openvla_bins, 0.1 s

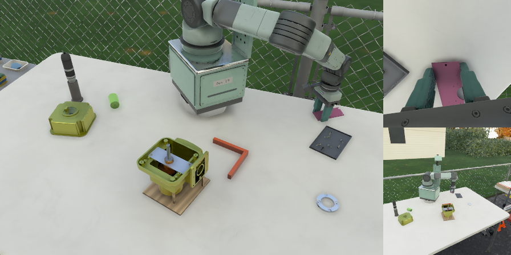R 497 -50 1294, 0 76 64, -31 -61 73, 41. Camera 810, 0 -76 -65

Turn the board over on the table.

129 129 127 128 118 119 112
